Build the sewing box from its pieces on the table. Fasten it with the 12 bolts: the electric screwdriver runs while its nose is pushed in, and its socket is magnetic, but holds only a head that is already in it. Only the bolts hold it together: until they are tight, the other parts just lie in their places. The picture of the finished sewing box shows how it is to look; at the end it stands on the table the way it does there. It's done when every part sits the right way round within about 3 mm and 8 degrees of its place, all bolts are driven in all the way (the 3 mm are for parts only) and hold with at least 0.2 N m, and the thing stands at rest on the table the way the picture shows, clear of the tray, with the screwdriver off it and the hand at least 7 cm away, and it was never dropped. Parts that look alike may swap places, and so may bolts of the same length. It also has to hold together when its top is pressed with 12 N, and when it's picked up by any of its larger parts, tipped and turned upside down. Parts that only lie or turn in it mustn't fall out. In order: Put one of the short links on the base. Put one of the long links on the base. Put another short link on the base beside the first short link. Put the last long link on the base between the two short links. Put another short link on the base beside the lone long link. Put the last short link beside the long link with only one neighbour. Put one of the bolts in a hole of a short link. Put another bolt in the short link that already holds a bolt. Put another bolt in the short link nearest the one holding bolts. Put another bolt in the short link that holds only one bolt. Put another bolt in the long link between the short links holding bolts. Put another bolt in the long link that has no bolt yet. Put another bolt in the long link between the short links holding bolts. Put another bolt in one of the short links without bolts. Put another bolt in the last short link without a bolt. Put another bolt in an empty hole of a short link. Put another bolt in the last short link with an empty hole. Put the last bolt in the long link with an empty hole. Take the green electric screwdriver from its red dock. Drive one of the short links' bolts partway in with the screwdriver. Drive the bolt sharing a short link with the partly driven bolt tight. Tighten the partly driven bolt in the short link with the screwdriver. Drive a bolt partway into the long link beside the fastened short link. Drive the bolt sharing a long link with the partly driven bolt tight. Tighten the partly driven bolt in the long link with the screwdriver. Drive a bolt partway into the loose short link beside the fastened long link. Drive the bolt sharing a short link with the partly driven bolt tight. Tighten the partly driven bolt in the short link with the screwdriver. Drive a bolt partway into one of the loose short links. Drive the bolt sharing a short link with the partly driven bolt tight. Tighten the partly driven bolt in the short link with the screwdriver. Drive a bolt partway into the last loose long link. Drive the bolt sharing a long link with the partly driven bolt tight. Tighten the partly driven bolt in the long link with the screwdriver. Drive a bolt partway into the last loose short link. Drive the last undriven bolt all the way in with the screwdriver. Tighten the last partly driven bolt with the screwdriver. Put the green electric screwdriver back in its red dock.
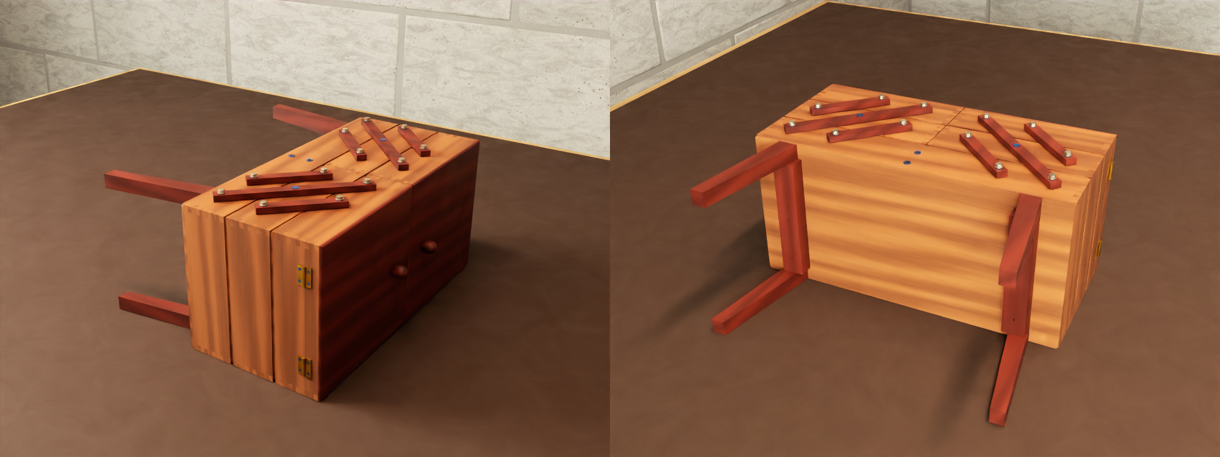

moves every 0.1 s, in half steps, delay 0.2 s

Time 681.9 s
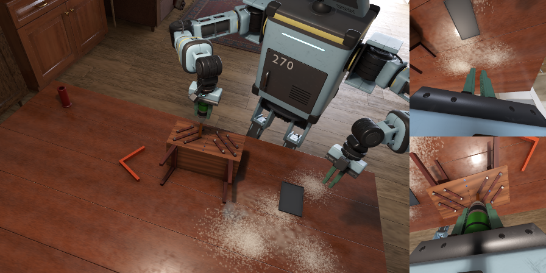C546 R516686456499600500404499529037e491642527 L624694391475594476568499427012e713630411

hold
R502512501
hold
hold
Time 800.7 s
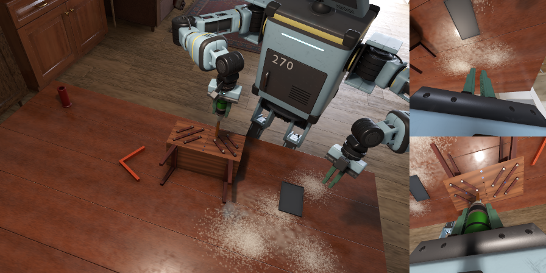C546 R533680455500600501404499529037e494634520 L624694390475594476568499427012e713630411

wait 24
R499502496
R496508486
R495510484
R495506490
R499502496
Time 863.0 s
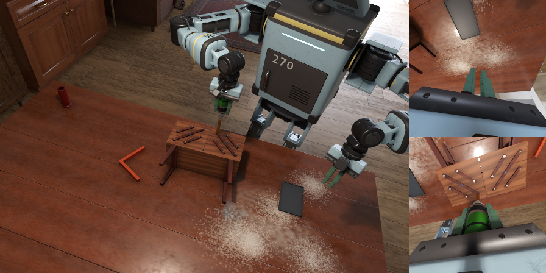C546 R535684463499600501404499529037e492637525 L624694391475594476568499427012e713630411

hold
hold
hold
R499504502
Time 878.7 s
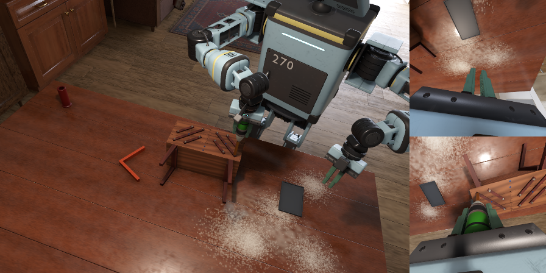C546 R552685435500600501404499529037e510636498 L624694391475594476568499427012e713630411

hold
hold
R500510500
hold
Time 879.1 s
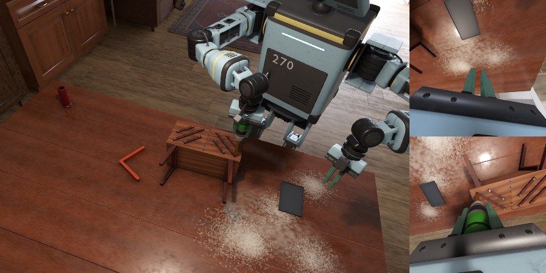C546 R552685435500600501404499529037e510636498 L624694391475594476568499427012e713630411

R500510500
hold
R500510500
hold
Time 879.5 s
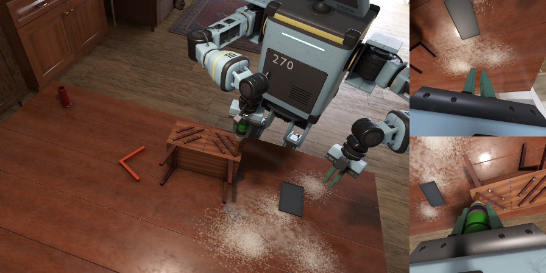C546 R552685435499600501404499528037e510636498 L624694391475594476568499427012e713630411

R500512500
hold
hold
R500512500
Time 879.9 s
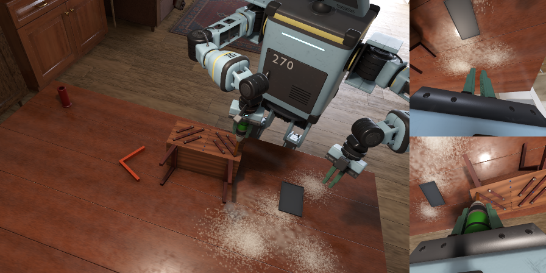C546 R552686435499600501404499529037e510636498 L624694391475594476568499427012e713630411

hold
hold
hold
hold
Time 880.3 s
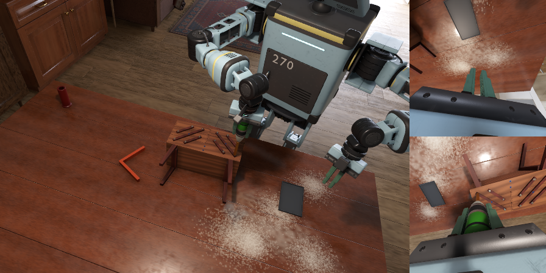C546 R552686435499600501404499529037e510636498 L624694391475594476568499427012e713630411

hold
hold
hold
hold
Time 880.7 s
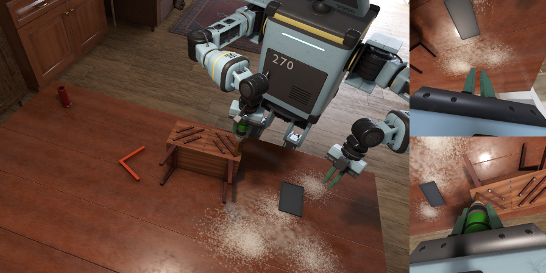C546 R552686435499600501404499528037e510636498 L624694391475594476568499427012e713630411

hold
hold
hold
hold
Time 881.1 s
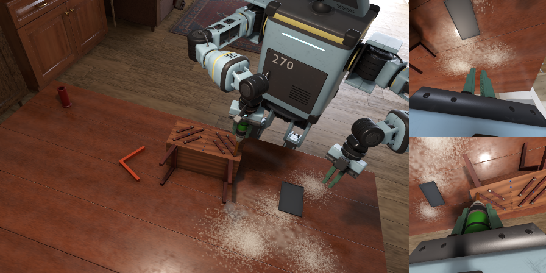C546 R552686435499600501404499528037e510636498 L624694391475594476568499427012e713630411

hold
hold
hold
hold
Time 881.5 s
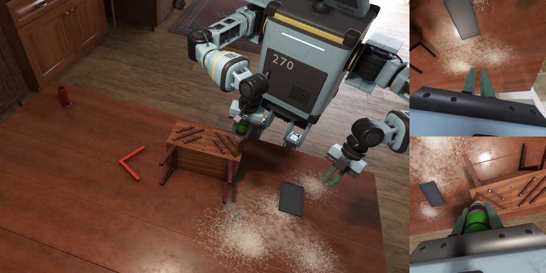C546 R552686435499600501404499528037e510636498 L624694391475594476568499427012e713630411

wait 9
R500506500
R499500502
R497492501
R498488499
R500490500
hold
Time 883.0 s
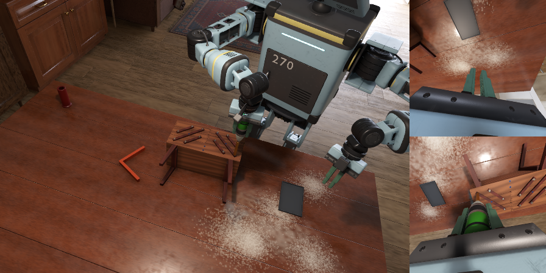C546 R552685435500600501404500528037e510636499 L624694390475594476568499427012e713630411

hold
hold
hold
hold
hold
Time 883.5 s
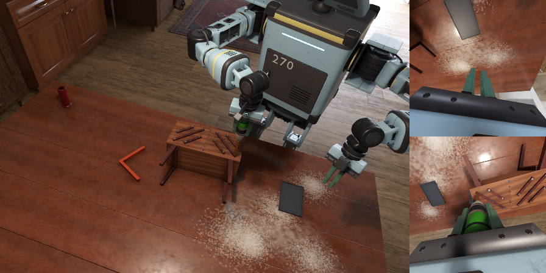C546 R551684435499600501404499529037e510635498 L624693390475594476568499427012e713630411

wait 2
R500496500
R500490500
R499486502
R497484503
R490486518
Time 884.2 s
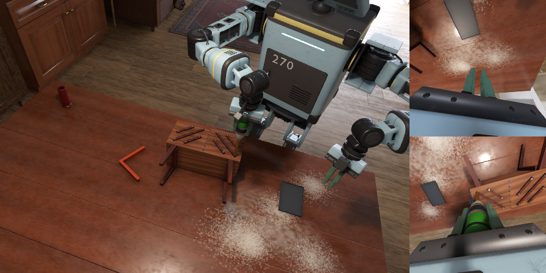C546 R551682435500600501404499528037e510635498 L624693390475594476568499427012e713630411

R480488538
R467492557
R459496569
R456500574
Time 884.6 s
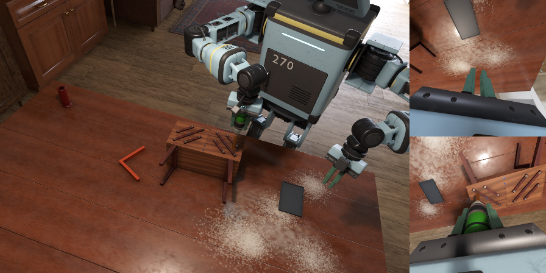C546 R548680440499600501404499528037e506634502 L624694390475594476568499427012e713630411

R457498575
R462500568
R467506557
R477510539
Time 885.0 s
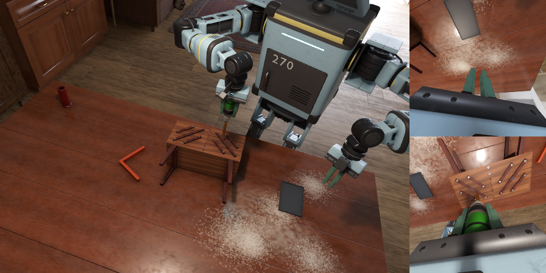C546 R539680456500600501404499529037e496634516 L624694391475594476568499427012e713630411

R490510518
R499508504
hold
R501502498
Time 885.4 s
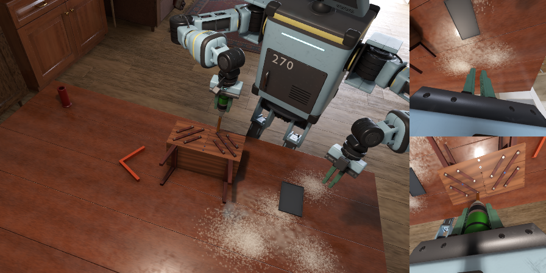C546 R535682463500600501404499528037e492636525 L624694391475594476568499427012e713630411

R500502500
R500502500
R500502500
R502502501
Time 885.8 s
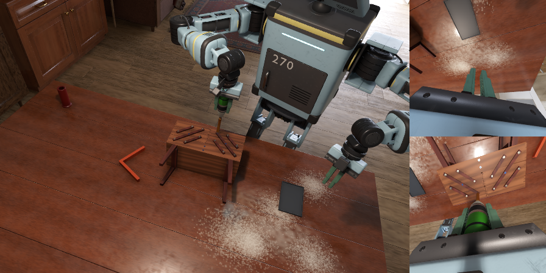C546 R535683463500600501404499528037e492636525 L624694391475594476568499427012e713630411

R502502501
R500502500
R500504500
R500506500
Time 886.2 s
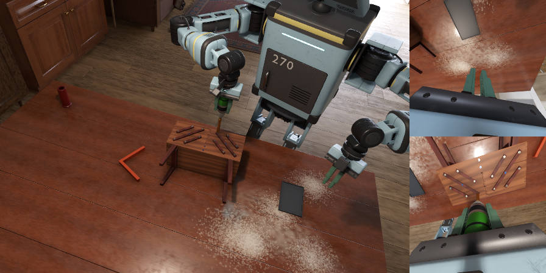C546 R535684463499600501404499528037e492636525 L624694391475594476568499427012e713630411

R500510500
R500510500
R499510502
hold
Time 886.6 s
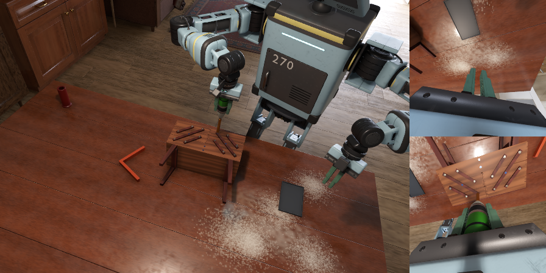C546 R535684463499600501404499528037e492637525 L624694391475594476568499427012e713630411

R500508500
hold
hold
R500508500
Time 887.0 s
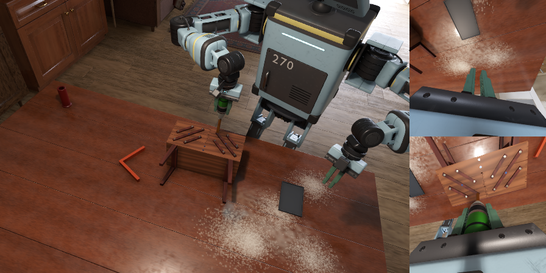C546 R535685463499600501404499528037e492637525 L624694391475594476568499427012e713630411

hold
R500508500
R500508500
hold
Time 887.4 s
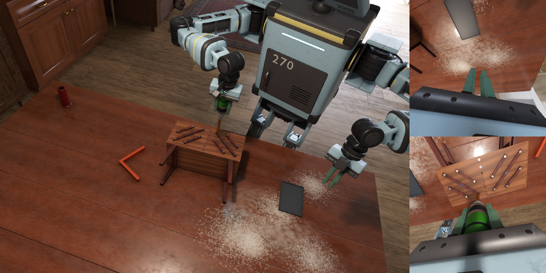C546 R535685463499600501404499528037e492637525 L624694391475594476568499427012e713630411

R500510500
hold
hold
hold
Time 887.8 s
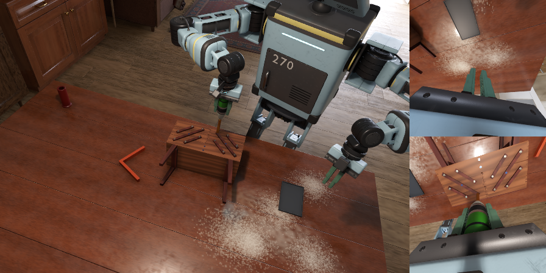C546 R535685463499600501404499528037e492637525 L624694391475594476568499427012e713630411

R500510500
hold
R500510500
hold
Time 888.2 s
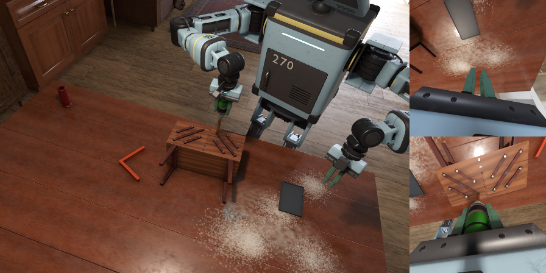C546 R535685463499600501404499528037e492637525 L624694391475594476568499427012e713630411

R500512500
hold
R500512500
R500514500
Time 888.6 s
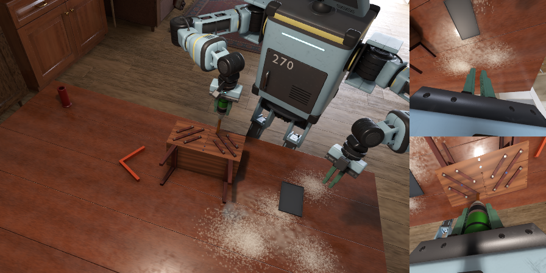C546 R535686463499600501404499528037e492638525 L624694391475594476568499427012e713630411

hold
hold
hold
hold
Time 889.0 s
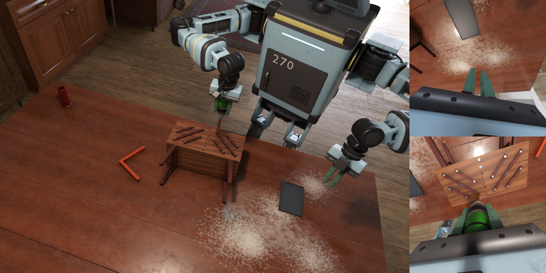C546 R535686463499600501404499528037e492638525 L624694391475594476568499427012e713630411

hold
hold
hold
hold
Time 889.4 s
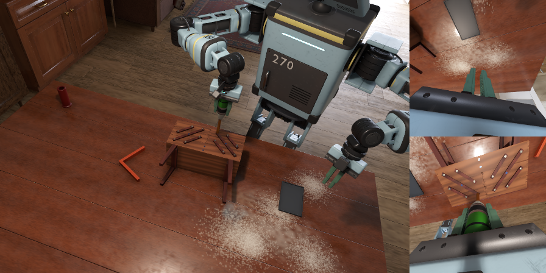C546 R535686463499600501404499528037e492638525 L624694391475594476568499427012e713630411

hold
hold
hold
hold
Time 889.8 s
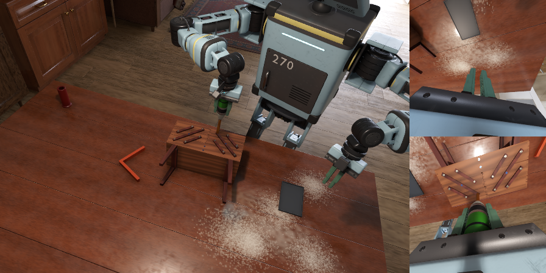C546 R535686463499600501404499528037e492638525 L624694391475594476568499427012e713630411

hold
hold
hold
hold
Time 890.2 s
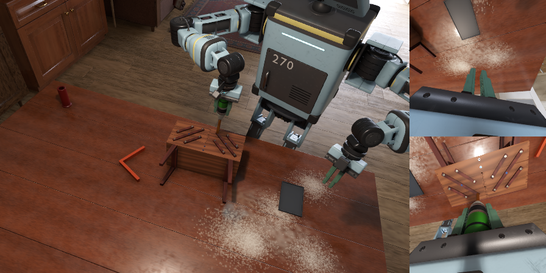C546 R535686463499600501404499528037e492638525 L624694391475594476568499427012e713630411

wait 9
R500506500
R502500501
R502494501
R502490501
R501492503
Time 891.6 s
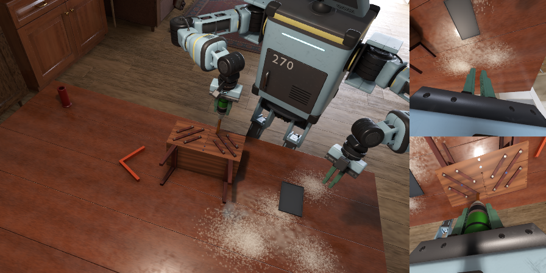C546 R535685463499600501404499528037e492638525 L624694391475594476568499427012e713630411

hold
R502494501
R500498500
hold
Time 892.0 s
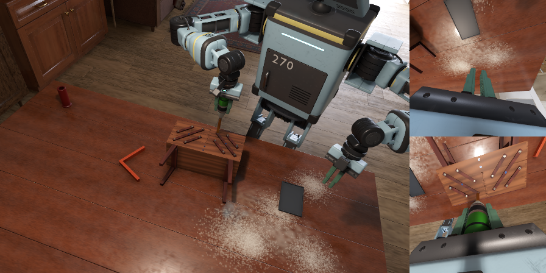C546 R535684463500600501404499528037e492637525 L624693391475594476568499427012e713630411

hold
hold
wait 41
R500494500
R500488500
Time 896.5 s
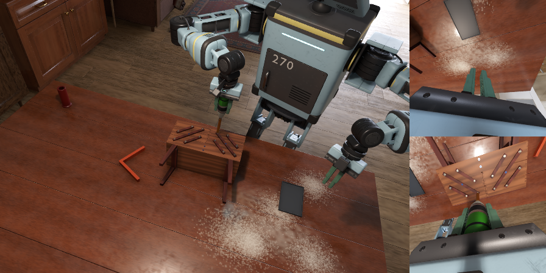C546 R535684463500600501404499528037e492637525 L624694391475594476568499427012e713630411

R503482499
R509482499
R530484499e505486483
R552486500
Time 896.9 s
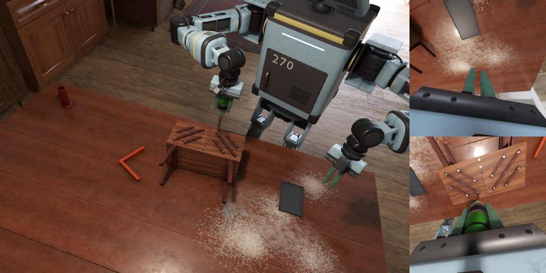C546 R536681463500600501404499529037e492636525 L624694391475594476568499427012e713630411

R555492499
R540496498
R521500498
hold
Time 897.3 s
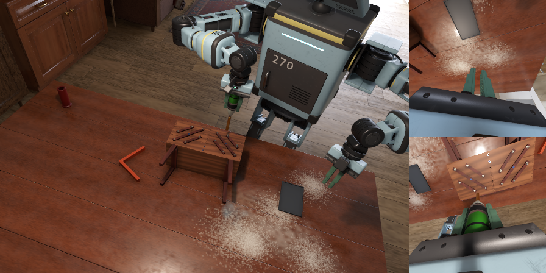C546 R545680463499600501404499528037e494634520 L624694390475594476568499427012e713630411

hold
hold
hold
hold
hold
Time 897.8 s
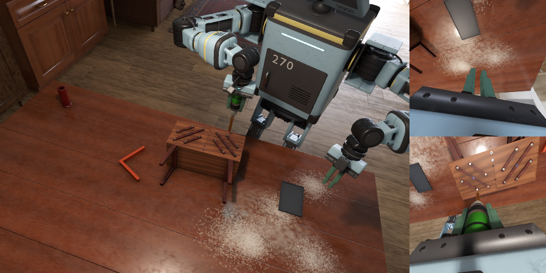C546 R547680463500600501404499529037e495634518 L624694391475594476568499427012e713630411

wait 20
R499500497
R495508490
R493514483
R494510486
R498504493
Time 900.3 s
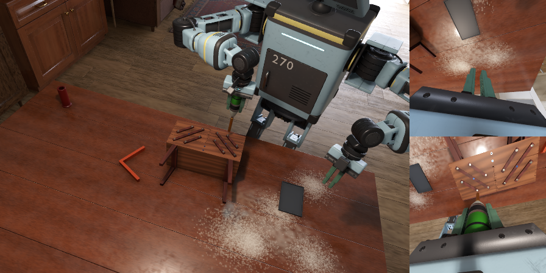C546 R546681462500600501404499528037e495635518 L624694391475594476568499427012e713630411

hold
R499500502
R499500502
R500502500
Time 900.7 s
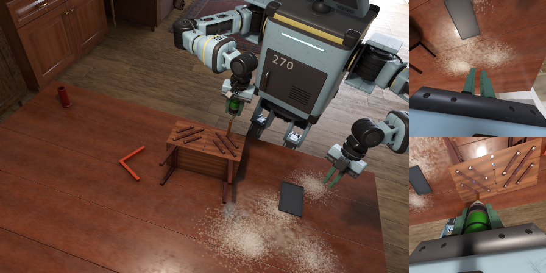C546 R546683460500600501404499529037e495636517 L624694391475594476568499427012e713630411

R500502500
hold
R500502500
R498504499501492498500
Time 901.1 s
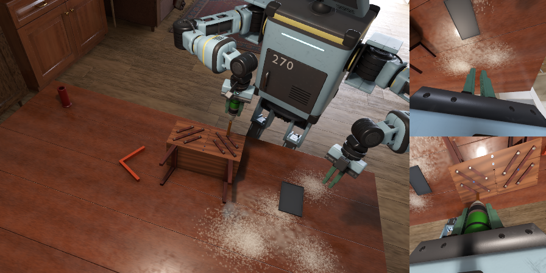C546 R546683460500600501404499529037e495636517 L624694391475594476568499427012e713630411

R494504498502464492500
R489504496504438487500
R487504496503428484500
R489504496502446486500
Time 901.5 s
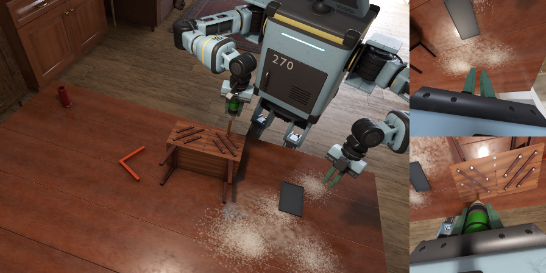C546 R545683460501600501401501517037e495636518 L624694391475594476568499427012e713630411

R492502498505506491500
R498500499509564497500
R502500501513594500500
R502500501514604502500e499494502
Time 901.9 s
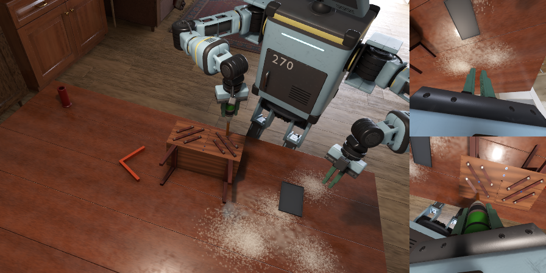C546 R542684459509599505401510488037e494638519 L624694391475594476568499427012e713630411

R502500501513606504500
R502502501511592504500
R503502499506552502500
hold
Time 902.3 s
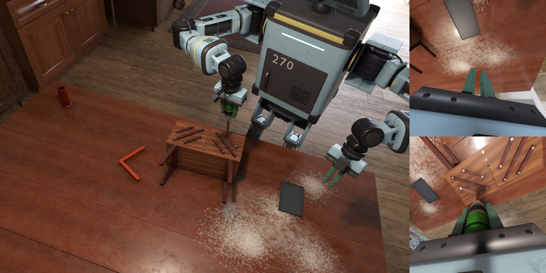C546 R542684459511599506420505559037e494637520 L624693391475594476568499427012e713630411

R503500499499502497500
hold
hold
hold
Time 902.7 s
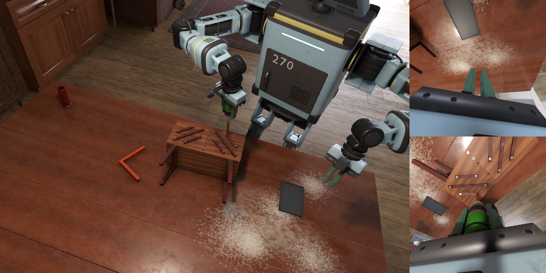C546 R542684459511599506436502577037e494637519 L624694391475594476568499427012e713630411

hold
R500500500
R499496502
R501492503497490501500
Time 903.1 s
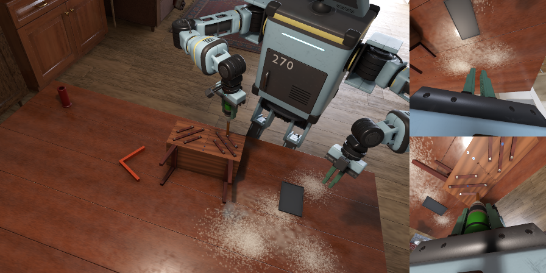C546 R542684459511599506436502577037e494637520 L624694391475594476568499427012e713630411

R507488504494462506500
R513486506488436511500
R517486507489424513500
R515488507492434512500
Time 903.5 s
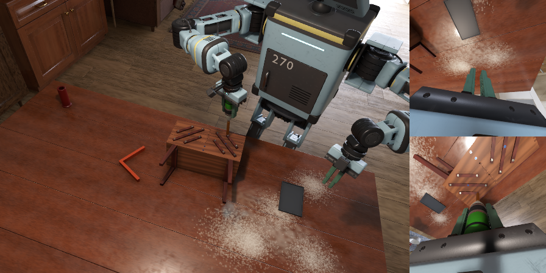C546 R543682459509599505427503568037e494636519 L624694391475594476568499427012e713630411

R508492502496462507500
hold
hold
hold
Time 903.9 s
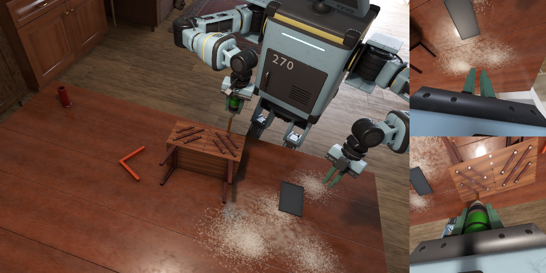C546 R545680461499600501404499529037e495634518 L624694390475594476568499427012e713630411

hold
R501496503
R505496506
R505496510
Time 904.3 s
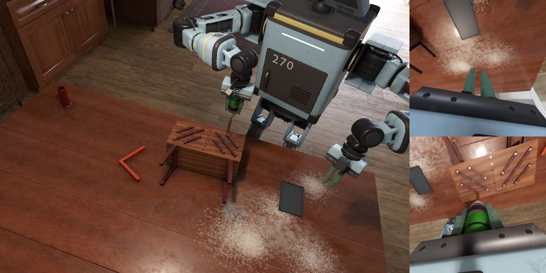C546 R545680460499600501404499529037e495634518 L624694391475594476568499427012e713630411

R508496513
R509496511
hold
hold
